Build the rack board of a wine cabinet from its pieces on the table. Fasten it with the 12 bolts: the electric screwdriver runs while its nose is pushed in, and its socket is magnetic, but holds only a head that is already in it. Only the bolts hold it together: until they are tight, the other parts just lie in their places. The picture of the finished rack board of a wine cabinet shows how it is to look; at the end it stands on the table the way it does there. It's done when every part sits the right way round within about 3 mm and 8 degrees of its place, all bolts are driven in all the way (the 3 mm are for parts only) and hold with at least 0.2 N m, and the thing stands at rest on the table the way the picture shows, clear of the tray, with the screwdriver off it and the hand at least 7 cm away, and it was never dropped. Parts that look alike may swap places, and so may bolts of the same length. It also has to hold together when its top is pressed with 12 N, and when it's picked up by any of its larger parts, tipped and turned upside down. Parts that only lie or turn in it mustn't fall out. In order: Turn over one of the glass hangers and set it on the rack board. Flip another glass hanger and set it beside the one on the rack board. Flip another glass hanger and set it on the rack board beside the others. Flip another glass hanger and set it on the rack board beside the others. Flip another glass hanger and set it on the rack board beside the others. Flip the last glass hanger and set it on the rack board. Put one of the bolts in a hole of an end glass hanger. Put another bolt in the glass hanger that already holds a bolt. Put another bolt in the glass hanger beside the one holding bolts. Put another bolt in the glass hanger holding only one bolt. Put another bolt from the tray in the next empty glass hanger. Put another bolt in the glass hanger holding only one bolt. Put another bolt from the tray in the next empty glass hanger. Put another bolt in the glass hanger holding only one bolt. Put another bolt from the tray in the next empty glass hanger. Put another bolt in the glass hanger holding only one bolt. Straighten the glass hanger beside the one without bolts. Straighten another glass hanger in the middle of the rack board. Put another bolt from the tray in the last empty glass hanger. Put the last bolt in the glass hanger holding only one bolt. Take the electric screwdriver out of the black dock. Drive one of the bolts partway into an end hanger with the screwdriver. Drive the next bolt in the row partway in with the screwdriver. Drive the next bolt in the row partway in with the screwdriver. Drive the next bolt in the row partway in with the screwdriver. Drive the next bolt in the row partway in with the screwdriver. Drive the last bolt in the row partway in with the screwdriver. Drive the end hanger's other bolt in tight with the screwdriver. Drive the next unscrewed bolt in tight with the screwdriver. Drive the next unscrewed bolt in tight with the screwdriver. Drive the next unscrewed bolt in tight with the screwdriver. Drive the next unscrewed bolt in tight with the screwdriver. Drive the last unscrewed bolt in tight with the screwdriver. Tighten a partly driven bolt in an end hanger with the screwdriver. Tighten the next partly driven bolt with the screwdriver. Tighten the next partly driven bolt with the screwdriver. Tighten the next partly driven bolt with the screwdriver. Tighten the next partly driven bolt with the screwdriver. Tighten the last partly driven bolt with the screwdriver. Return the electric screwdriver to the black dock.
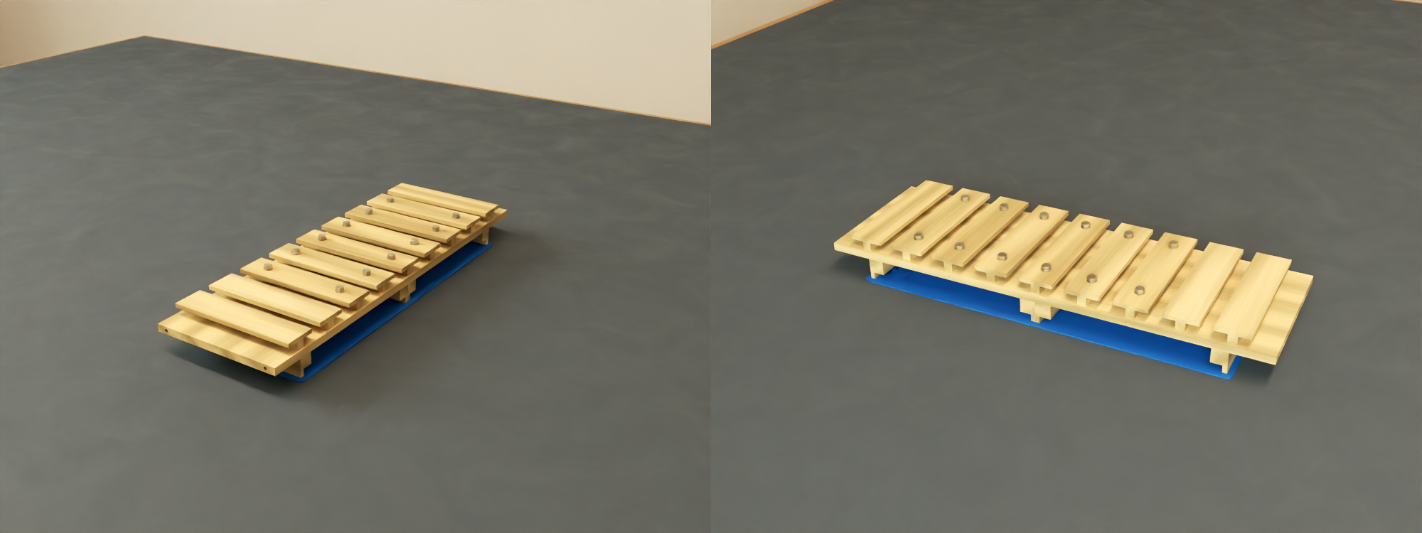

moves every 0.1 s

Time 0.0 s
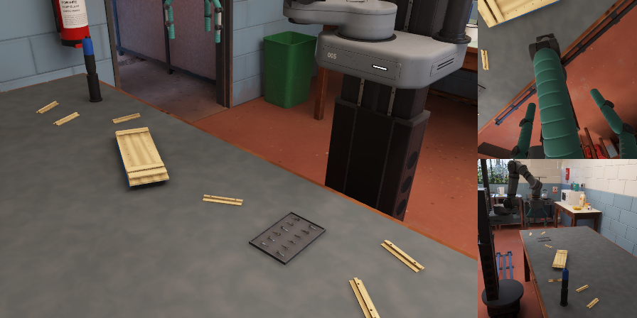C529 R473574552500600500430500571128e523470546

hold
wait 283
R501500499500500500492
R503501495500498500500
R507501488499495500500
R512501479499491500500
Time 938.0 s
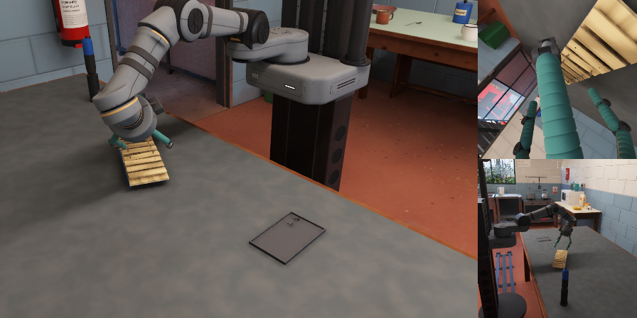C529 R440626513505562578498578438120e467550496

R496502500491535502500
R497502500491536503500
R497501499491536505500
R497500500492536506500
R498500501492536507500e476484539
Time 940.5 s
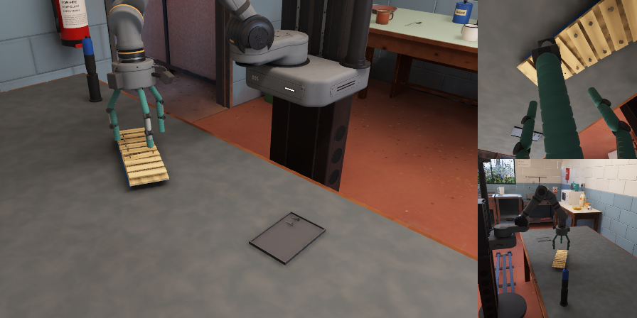C529 R439628509507599487457515589120e469511536

hold
hold
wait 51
R500502500
R499506500
R499512500
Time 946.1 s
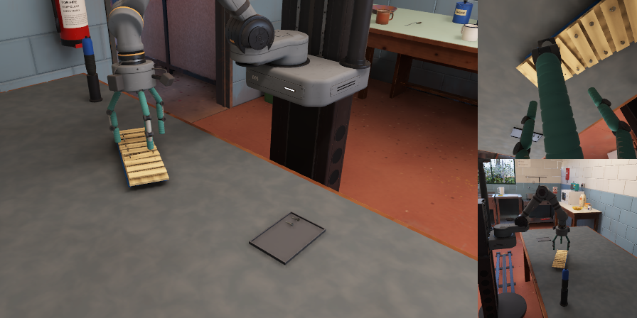C529 R439630509507599487457515589120e469512535

R498518500499499500500
R499522500
R499519499
R500514499
R500507499
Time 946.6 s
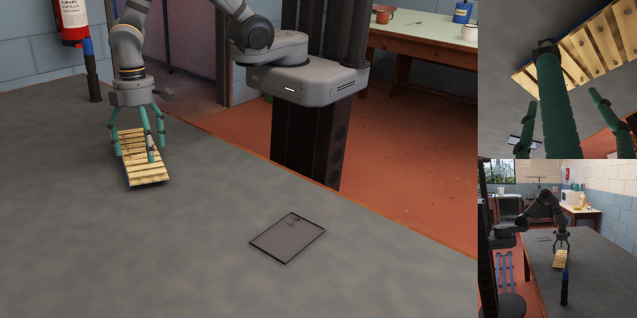C529 R438640509507599486456516589120e463517533

R500502500
hold
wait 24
R500501500
R499503500
R499505500
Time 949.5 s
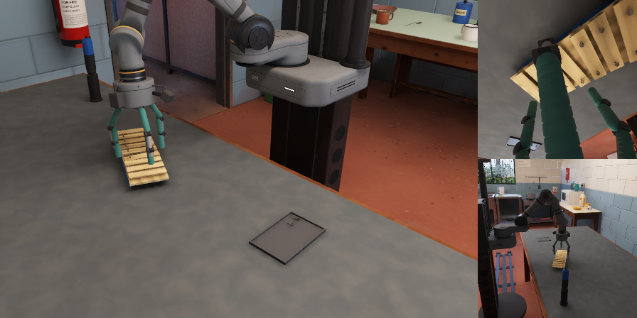C529 R438640509507599486456516589120e462518533

R499506500
R500506499
R500505499
R500503500
R500501500
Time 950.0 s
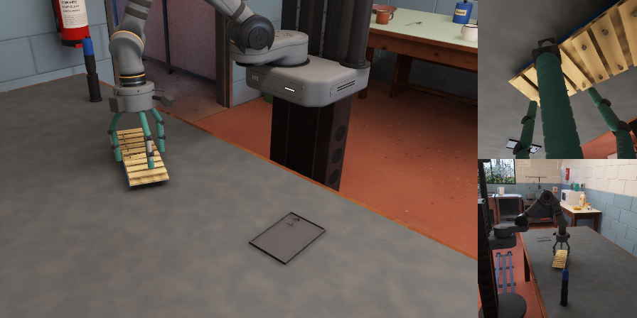C529 R438643509507599486456516589120e460519532

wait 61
R500501500
hold
hold
hold
hold
hold
hold
hold
R500500500500500500487
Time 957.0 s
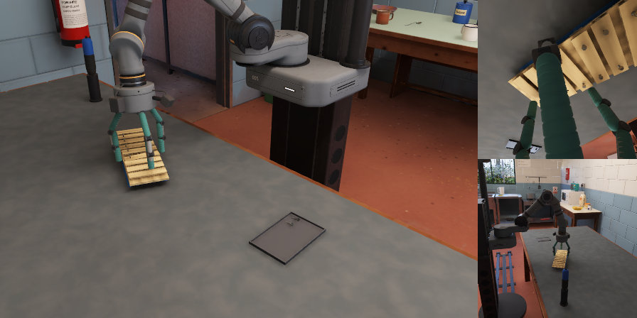C529 R438643509507599486456516589120e460519532

hold
hold
hold
hold
hold
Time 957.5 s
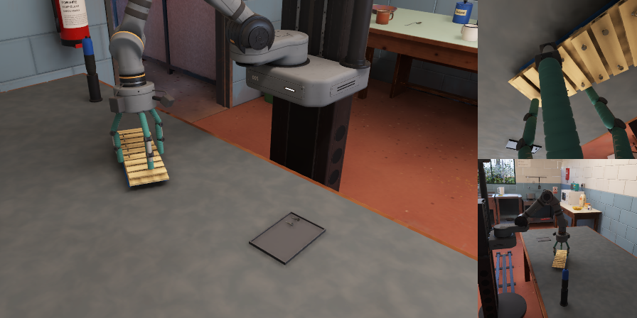C529 R438643509507599486456516589110e460519532

R500500500500499500507
hold
hold
hold
hold
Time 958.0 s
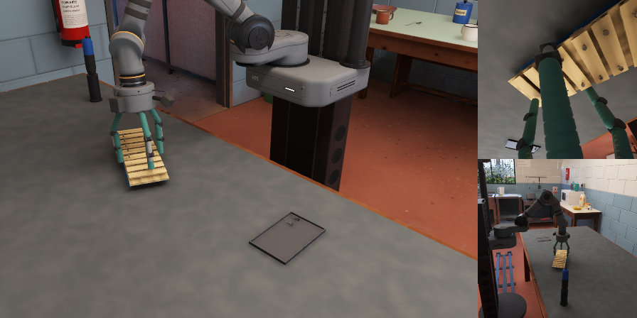C529 R438643509507599486456516588110e460519532

hold
hold
hold
hold
hold
hold
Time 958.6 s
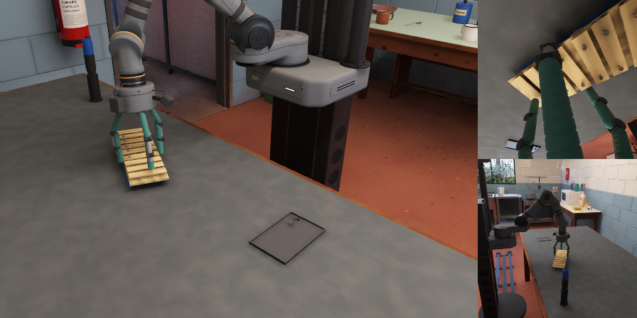C529 R438643509507599486456516588110e460519532

hold
hold
hold
hold
hold
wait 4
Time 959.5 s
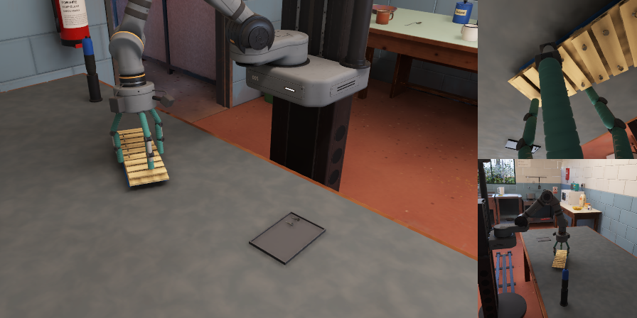C529 R438643509507599486456516588110e460519532

hold
hold
hold
hold
hold
hold
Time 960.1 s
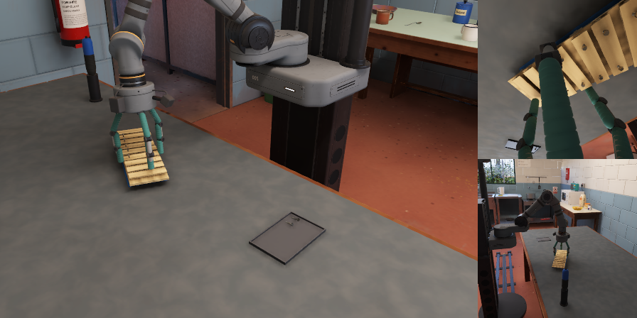C529 R438643509507599486456516588110e460519532

hold
hold
hold
hold
hold
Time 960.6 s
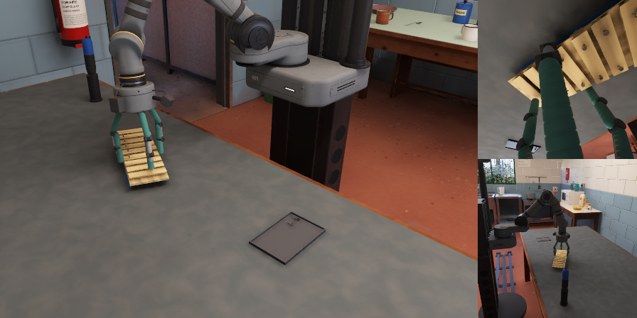C529 R438643509507599486456516588110e460519532

hold
hold
hold
hold
hold
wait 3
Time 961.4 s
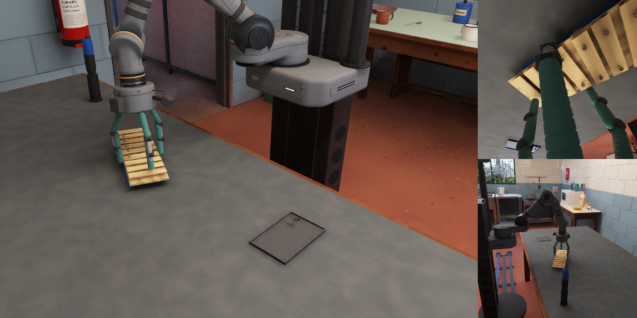C529 R438643509507599486456516588110e460519532

hold
hold
hold
hold
hold
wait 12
